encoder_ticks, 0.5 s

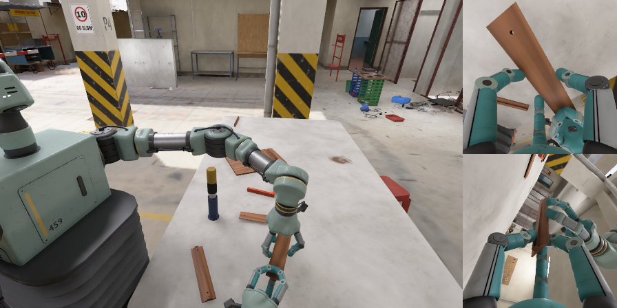R joints 65 14 -91 55 -2 44 46, 628 120 109, 21 98 0, 0 0 100, 4, tips 0 -13 143, 1 8 141, -5 7 142. L joints 93 24 -100 59 -114 104 -2, 624 200 115, -5 -1 -100, 100 -7 -5, 54, tips 0 36 146, 29 -18 146, -29 -18 146. Torso joints 299. Base. Camera 651 -326 702, -28 84 -47, 95 31 0
2792,2202,1010,2677,2029,2547,2571,4,0,-13,143,1,8,141,-5,7,142,3112,2317,909,2722,757,3232,2027,54,0,36,146,29,-18,146,-29,-18,146,299,0,0,2048

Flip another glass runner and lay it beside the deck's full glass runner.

2792,2202,1011,2677,2029,2547,2571,8,0,-16,144,3,9,141,-7,9,142,3112,2317,909,2723,757,3232,2026,39,0,27,144,27,-12,145,-28,-12,146,299,0,0,2048
